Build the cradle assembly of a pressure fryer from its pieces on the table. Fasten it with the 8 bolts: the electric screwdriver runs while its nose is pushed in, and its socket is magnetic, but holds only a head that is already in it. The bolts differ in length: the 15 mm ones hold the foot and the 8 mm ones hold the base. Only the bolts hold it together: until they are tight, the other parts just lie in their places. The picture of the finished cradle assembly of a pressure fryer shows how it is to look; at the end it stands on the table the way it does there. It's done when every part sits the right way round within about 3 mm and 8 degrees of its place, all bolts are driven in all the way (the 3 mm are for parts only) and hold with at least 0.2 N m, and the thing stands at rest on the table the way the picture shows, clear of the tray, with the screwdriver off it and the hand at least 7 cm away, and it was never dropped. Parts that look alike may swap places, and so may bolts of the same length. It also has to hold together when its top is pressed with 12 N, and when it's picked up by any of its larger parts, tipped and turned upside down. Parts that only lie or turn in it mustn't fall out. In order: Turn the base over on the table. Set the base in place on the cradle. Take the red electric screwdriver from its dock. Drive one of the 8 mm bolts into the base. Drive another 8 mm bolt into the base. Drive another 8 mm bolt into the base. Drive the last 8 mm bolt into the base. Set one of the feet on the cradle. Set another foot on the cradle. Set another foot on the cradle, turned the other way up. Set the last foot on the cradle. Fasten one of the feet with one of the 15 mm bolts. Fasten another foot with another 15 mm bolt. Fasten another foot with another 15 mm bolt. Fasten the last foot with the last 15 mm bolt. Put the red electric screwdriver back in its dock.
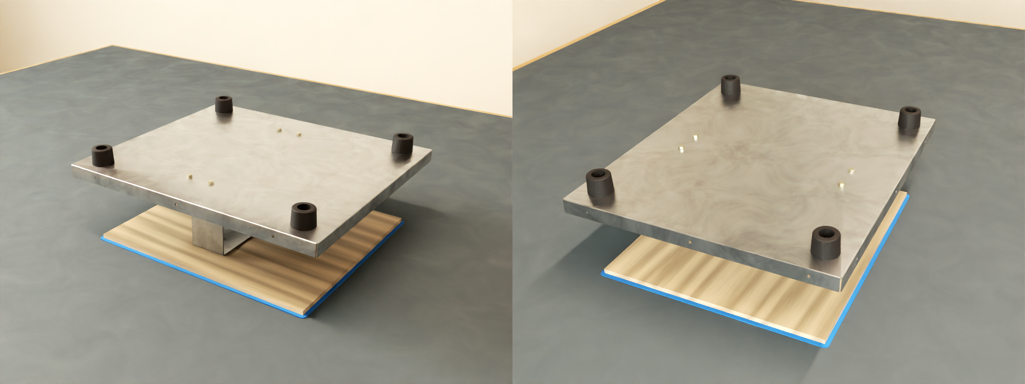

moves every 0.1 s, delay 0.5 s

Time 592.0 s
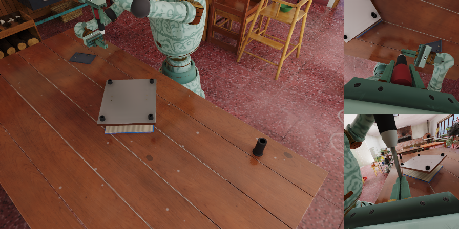C548 R405699559575509435435500424002e396702660 L404662560499600500424499565037e464626522

L500497500
hold
hold
hold
hold
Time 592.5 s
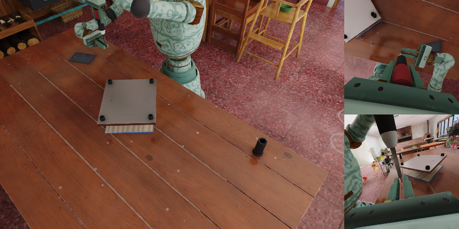C548 R405699559575509435435501424011e396702660 L404662560499600500424499565037e464626522

R497499503 L501494500
R492498507 L502489500
R482498514502500503500 L503486494
R472498520506500506500 L504487483
R463502523512500513500 L506490469
R457507525519500520500 L508494457
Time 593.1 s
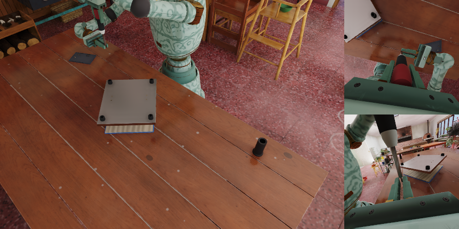C548 R405699559575509435435501424009e396702660 L404662559499600500424499565037e464626522

R454510525523500525500 L511498451
R452511525524501526500 L512501450
R451515526524501527500 L511507452
R450519527525501527506 L511513453
R450523528525501527500 L511518455
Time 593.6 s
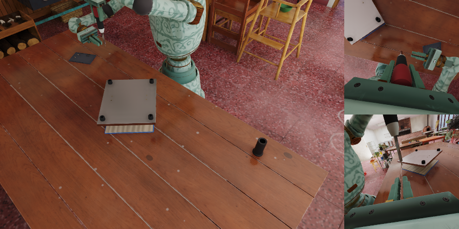C548 R394699567574522436434501424009e390695664 L406657552499600500424499565037e468622520

R450525528524501527500 L510521456
R452527527524502527500 L510520459
R453528527524502527500 L510517461
R462528522519501523500 L508514471
R473529516513500516500 L505512484
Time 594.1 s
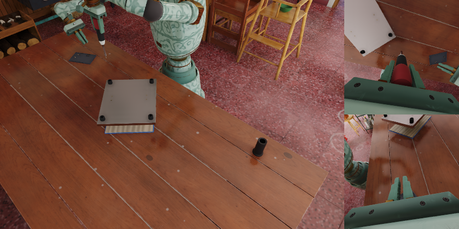C548 R365709582546579460432503427015e380669663 L411661524499600500424499565037e481625505

R484533510508500509500 L502508495
R493535505503500504500 L500504500
R498530501 L500501501
R500520500 L501500501
R501510499 L501500500
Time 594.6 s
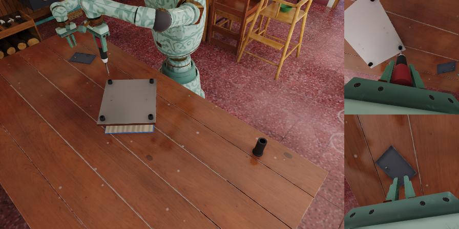C548 R342723595506600495429500429015e379664658 L416671505499600501424499565037e487631499

L501500500
R501500500
hold
hold
hold
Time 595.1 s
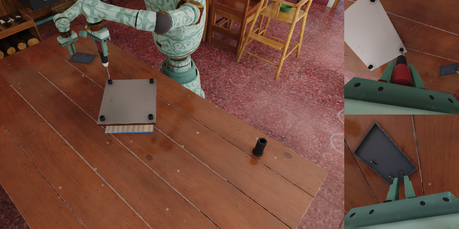C548 R338737597501600500429500429015e380670655 L416674504499600500424499565037e487632498

hold
hold
hold
hold
hold
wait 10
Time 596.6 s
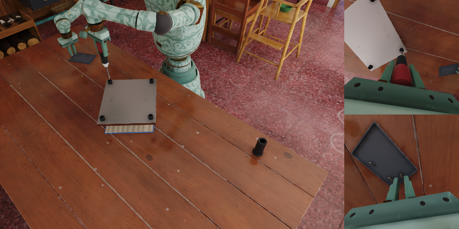C548 R339738597500600499429500429015e381670655 L416674504499600500424499565037e487632498

hold
hold
hold
hold
hold
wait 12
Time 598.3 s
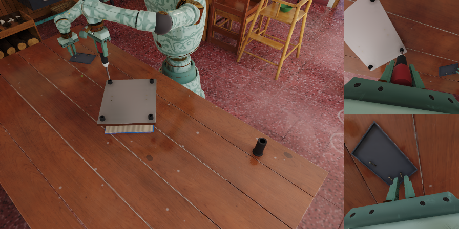C548 R339738597500600499429500429015e381670655 L416674504499600500424499565037e487632498

hold
hold
hold
hold
hold
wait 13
